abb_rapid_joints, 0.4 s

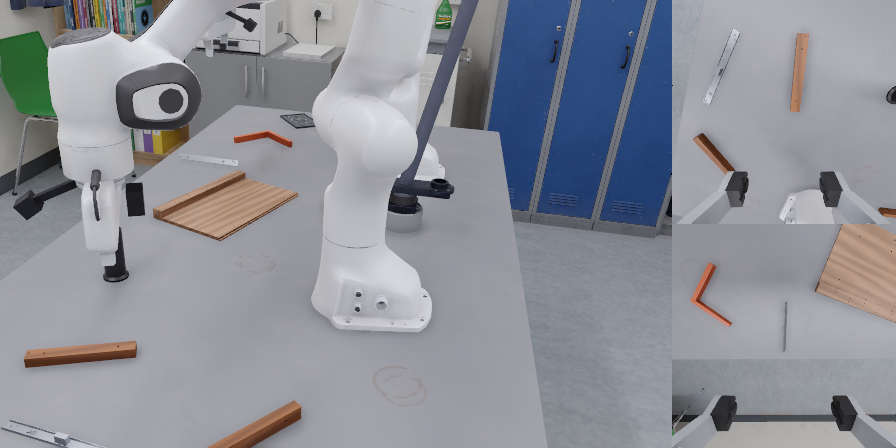R joints 7 -8 6 130 1 59 12, 542 -249 323, 0 0 -100, 0 100 0, 80. L joints -33 -13 -9 152 -3 41 -13, 367 635 217, 0 -1 -100, 46 -89 1, 60. Camera -71 1325 632, 15 -89 -44, -98 -19 5
T_ROB_R: MoveAbsJ [7.1,-8.5,5.6,129.6,1.0,58.8,12.1], vmax, fine, tool0;
T_ROB_R: g_MoveTo 80.0;
T_ROB_L: MoveAbsJ [-32.9,-12.8,-9.4,151.6,-2.8,41.3,-12.8], vmax, fine, tool0;
T_ROB_L: g_MoveTo 60.0;

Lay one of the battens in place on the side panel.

T_ROB_R: MoveAbsJ [7.1,-8.4,5.6,129.5,1.0,58.9,12.1], vmax, fine, tool0;
T_ROB_L: MoveAbsJ [-39.1,-9.7,-17.1,152.5,-4.6,36.7,-20.0], vmax, fine, tool0;
